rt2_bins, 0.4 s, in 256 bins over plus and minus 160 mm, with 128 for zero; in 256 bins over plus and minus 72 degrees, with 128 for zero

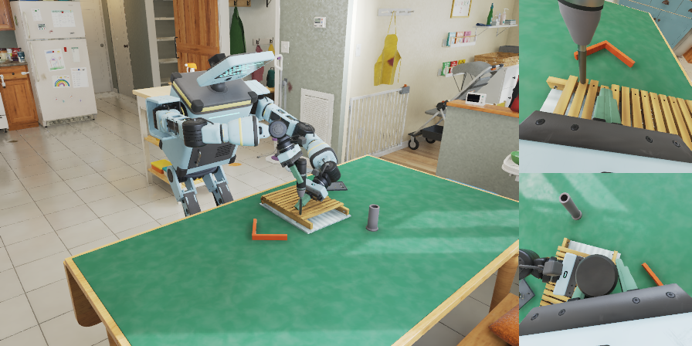R 694 -5 207, 46 22 -86, 43 -90 0, 36. L 651 23 60, -4 -85 -53, -100 4 0, 0. Base. Camera 1716 -1017 804, -73 57 -37, 62 78 0

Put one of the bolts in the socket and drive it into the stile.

0 128 128 125 128 128 128 194 128 128 128 128 128 128 255 128 128 128
